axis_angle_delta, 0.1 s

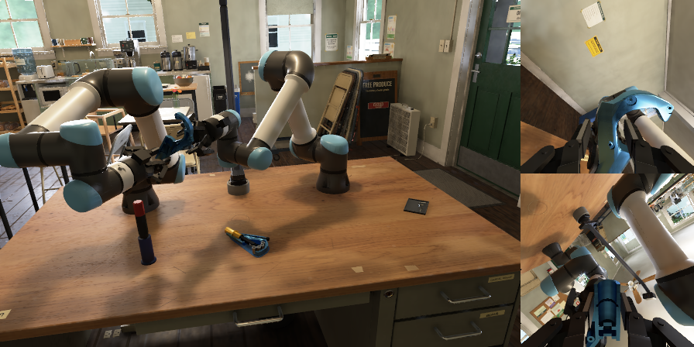R 472 -249 342, -87 50 -1, -40 -70 59, 35. L 472 -163 383, 87 -49 1, -23 -38 90, 46. Camera 1472 -83 659, -92 12 -37, 14 99 -4

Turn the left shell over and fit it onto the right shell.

right position: 0.0 0.0 0.0; rotation: 0.68 -0.41 0.61 0.2; gripper: 2.5
left position: 0.0 0.0 0.0; gripper: 0.6
